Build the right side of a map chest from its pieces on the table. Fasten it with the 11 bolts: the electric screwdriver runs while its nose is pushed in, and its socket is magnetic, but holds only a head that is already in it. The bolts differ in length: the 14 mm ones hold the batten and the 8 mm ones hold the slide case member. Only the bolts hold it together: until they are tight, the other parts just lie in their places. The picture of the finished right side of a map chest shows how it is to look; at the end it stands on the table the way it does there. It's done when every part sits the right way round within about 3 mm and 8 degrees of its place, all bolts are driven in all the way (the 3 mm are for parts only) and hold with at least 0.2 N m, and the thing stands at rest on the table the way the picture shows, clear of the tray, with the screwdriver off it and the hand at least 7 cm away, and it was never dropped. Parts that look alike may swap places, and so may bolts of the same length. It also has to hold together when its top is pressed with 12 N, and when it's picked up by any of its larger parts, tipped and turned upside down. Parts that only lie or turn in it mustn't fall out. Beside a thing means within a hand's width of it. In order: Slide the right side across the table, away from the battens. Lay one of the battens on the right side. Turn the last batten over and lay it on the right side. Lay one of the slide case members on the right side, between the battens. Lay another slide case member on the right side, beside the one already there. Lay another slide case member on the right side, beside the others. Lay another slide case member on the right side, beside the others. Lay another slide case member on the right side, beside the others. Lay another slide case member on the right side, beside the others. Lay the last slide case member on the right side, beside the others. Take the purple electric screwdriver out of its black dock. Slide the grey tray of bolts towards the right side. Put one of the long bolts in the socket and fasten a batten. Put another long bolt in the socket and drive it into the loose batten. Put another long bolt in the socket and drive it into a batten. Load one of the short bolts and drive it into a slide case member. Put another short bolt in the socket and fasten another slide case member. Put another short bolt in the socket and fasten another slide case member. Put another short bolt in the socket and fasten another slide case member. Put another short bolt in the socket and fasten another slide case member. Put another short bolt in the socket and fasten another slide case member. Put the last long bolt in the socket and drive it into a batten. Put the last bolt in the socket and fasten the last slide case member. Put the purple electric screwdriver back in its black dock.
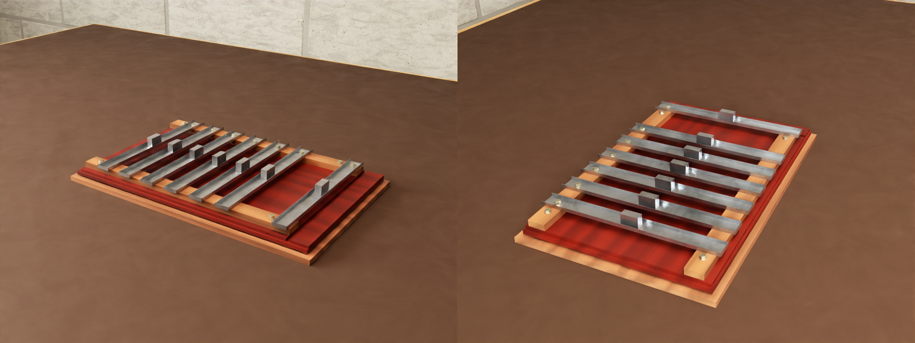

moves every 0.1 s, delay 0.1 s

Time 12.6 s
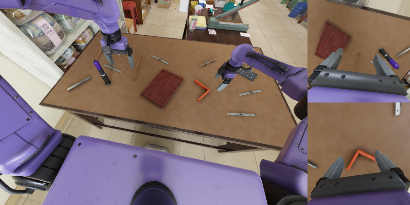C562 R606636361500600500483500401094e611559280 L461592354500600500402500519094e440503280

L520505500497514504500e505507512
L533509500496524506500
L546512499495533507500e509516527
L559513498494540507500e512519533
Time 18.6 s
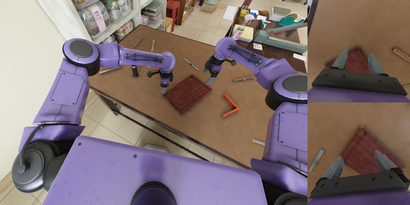C562 R589635372500600500495500400094e598561291 L516640354500600501505499600060e444557323

R543500472500508501500 L538500493500508501500
R543500470501509501500 L540499492500508501500
R534501475500507500500e528496476 L532499492500507500500
R520500484500504500500 L519500495e515506498
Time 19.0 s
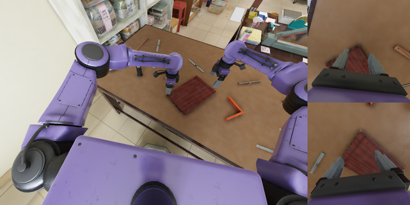C562 R600635365500600500488500401094e607558284 L526640353499600500513500599060e452559322

hold
hold
hold
hold
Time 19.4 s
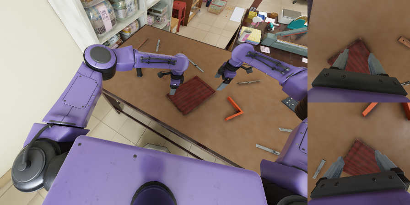C562 R606635361500600501484500401094e612558280 L531641351500600500516500599060e457561322

hold
hold
hold
hold
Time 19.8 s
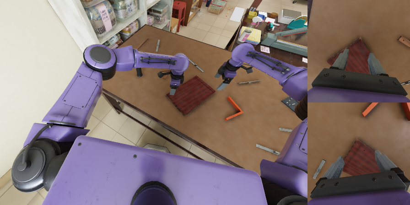C562 R605635361500600500484500401094e611558280 L531641352500600500516500599060e456561322

hold
hold
hold
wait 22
R500500500500500500466
